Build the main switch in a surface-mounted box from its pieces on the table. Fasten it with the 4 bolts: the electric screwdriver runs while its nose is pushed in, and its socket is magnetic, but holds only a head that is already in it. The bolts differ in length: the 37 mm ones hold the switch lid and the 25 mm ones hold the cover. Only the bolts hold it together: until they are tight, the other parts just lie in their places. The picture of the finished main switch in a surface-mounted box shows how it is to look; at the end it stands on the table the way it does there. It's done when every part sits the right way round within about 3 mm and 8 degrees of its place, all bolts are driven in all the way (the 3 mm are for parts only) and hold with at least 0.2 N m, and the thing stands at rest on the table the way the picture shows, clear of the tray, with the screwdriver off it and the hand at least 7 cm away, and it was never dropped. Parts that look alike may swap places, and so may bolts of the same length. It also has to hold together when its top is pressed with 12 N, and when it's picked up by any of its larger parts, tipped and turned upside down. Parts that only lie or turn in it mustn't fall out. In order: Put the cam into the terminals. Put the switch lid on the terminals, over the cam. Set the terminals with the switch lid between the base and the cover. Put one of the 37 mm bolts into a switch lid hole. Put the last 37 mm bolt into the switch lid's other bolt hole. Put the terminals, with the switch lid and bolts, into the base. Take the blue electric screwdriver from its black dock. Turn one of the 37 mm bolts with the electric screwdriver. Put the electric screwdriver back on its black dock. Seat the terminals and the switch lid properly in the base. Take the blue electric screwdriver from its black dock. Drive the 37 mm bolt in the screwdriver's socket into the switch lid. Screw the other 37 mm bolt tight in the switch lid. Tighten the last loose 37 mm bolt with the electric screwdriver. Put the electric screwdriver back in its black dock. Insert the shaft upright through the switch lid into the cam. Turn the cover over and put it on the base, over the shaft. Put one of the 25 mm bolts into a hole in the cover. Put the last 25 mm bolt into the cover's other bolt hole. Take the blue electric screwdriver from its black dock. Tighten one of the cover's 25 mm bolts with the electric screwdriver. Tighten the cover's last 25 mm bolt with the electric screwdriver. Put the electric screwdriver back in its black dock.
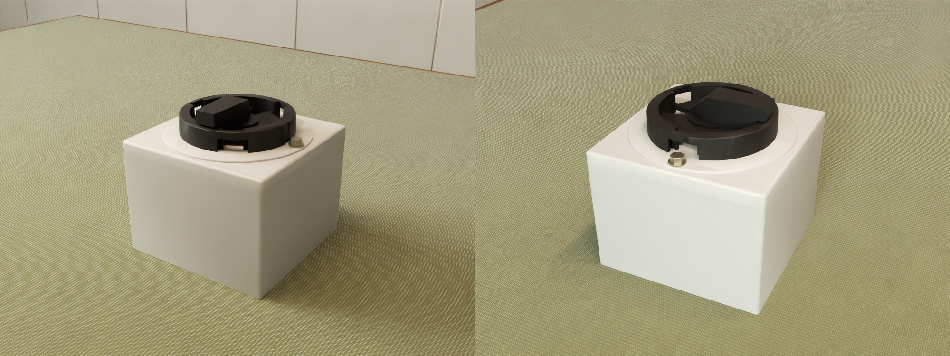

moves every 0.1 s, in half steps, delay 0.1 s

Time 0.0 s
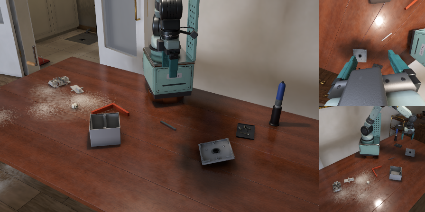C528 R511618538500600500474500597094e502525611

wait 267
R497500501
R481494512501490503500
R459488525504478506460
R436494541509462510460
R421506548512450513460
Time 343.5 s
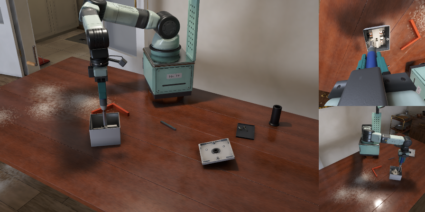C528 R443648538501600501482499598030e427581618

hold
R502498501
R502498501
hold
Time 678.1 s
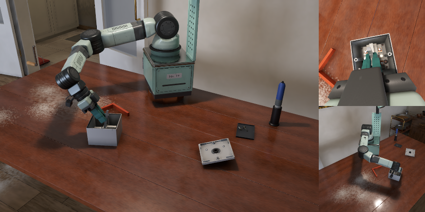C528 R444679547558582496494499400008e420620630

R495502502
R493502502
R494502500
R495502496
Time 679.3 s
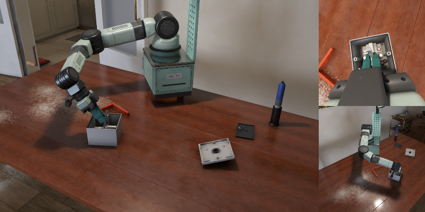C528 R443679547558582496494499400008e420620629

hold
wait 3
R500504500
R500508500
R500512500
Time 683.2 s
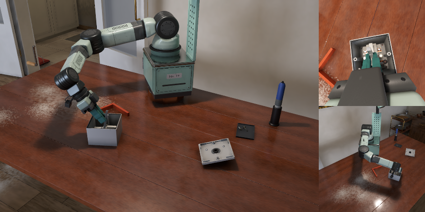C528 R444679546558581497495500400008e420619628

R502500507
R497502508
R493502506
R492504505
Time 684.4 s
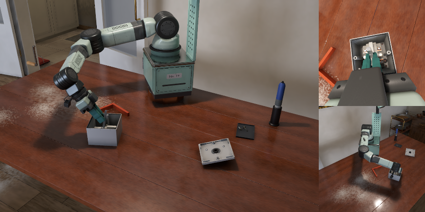C528 R443679546558581497495500400008e420619628

hold
hold
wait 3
R500506500
R500510500
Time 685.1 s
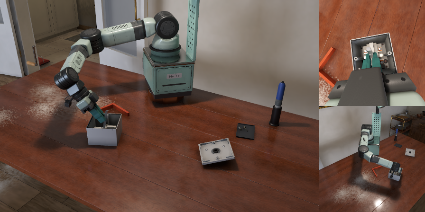C528 R443679547558581496495499400008e420619629

R502514501
R500500500
hold
hold
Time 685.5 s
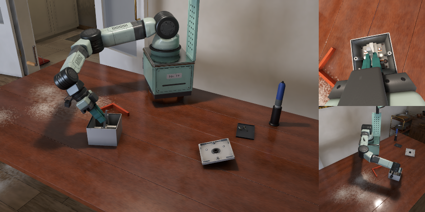C528 R443679547558581497495500400008e420619629

hold
hold
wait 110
R500498500499500497500
R500492500500500494500
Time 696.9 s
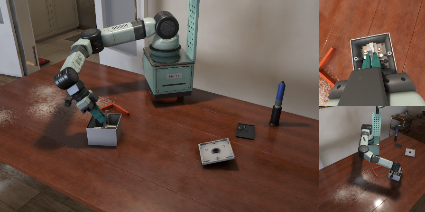C528 R443679547559581497495499400008e420619629

R500492500500500489500
R500494500500500487500
R500498500499500485500
R500498500499500485500
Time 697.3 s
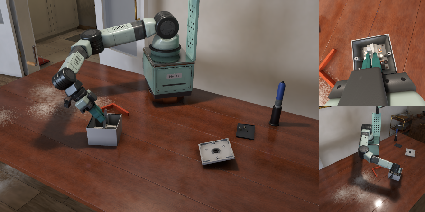C528 R443678547565576496495500400008e421621628

R498500499499500485500
R498500499499500485500
R500500500500500489500
hold
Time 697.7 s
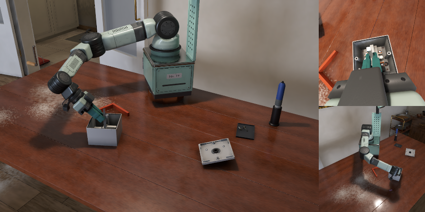C528 R443678547572569496495500400008e422624627

hold
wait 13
R500504500
R500510500
R500512500
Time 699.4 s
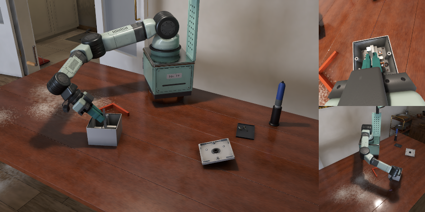C528 R443679547573568496495500400008e422625627

R500510500
R500512500
R500512500
R500510500
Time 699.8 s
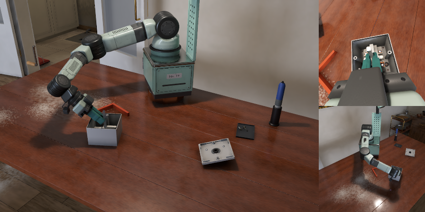C528 R443681547573568496495500400008e422626626

R500510500
R500512500
R500512500
R500512500
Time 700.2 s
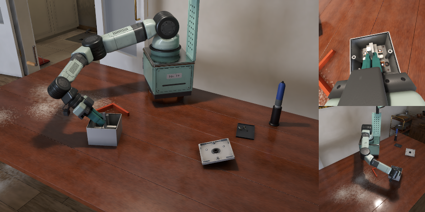C528 R443683547573568496495500400008e423627626

R500512500
R500512500
R500508500
hold
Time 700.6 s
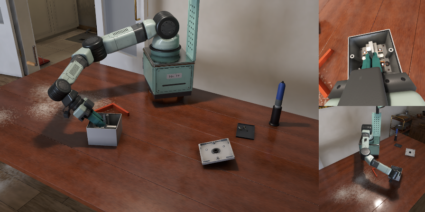C528 R443685547573568496495500400008e423628626

R500500500
hold
hold
hold
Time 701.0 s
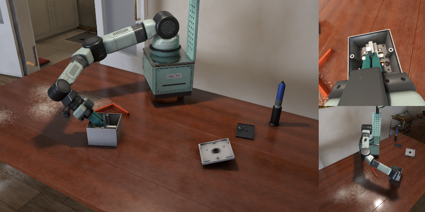C528 R442685547573568496495500400008e423628625

hold
hold
R500500500500500500514
R502500501500500500507
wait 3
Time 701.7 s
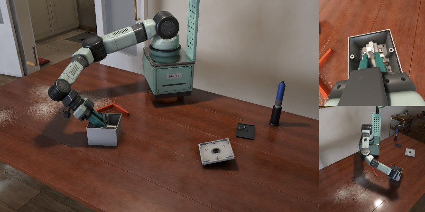C528 R443685547573568496495500400015e423628626

hold
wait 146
R496496499
R487476500
R477452500
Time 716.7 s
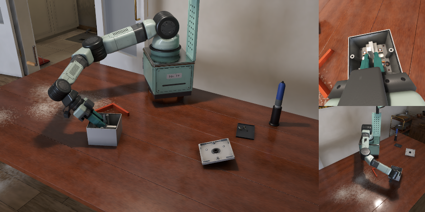C528 R442685547573568496495500400015e423627625

R470438502
R475438499502502501500
R492448493506510502500
R512460485512520502540
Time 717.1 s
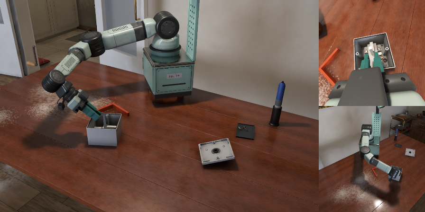C528 R437672547573569495493501400015e421619626

R525474477519534505540e493478514
R536480471525546507540
R547486464528556506533
R554488462526560505500
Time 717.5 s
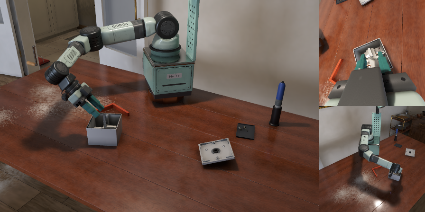C528 R443667541567573487467514407051e419613629

R564490459527564501500e495462509
R568492459524564498500
R577494458522564497500
R585496459521564495500
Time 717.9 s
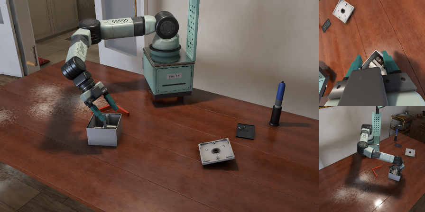C528 R455665534559577474434528430062e419606629

R594496460518564492500
R599498464517564489500e529416451
R602500471513560488500
R606502477511558487500
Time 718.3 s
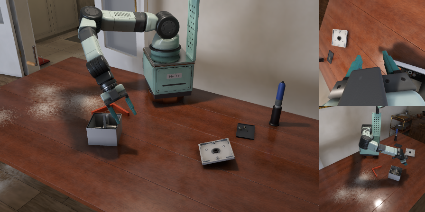C528 R476665525546579459411540477062e425585618

R597502486509550486500
R588502492507544486500
R589502496506542485500e674374404
R593498496504544484500
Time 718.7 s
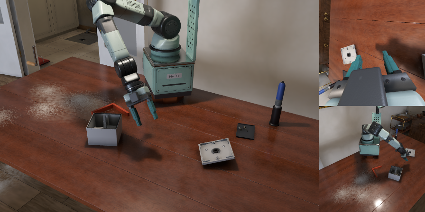C528 R496666522538578450414549511062e453557598

R591500497502548484500
R597502502501550481500
R601504509499550478500
R605506517500550477500
